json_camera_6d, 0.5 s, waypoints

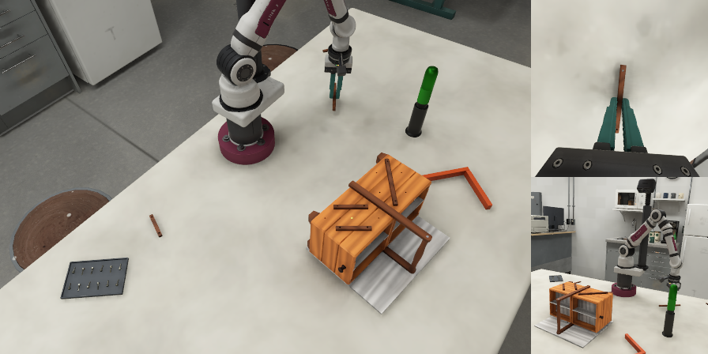R 226 -270 1348, 4 63 78, -99 -7 11, 9. Camera 921, -6 -63 -78
{"arm": {"position": [0.226, -0.270, 1.348], "rotation": [-0.125, 0.774, -0.621, -0.991, -0.074, 0.108], "gripper": 0.009}}

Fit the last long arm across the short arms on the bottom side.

{"arm": {"position": [0.237, -0.214, 1.215], "rotation": [-0.604, 0.577, -0.549, -0.783, -0.557, 0.276], "gripper": 0.005}}
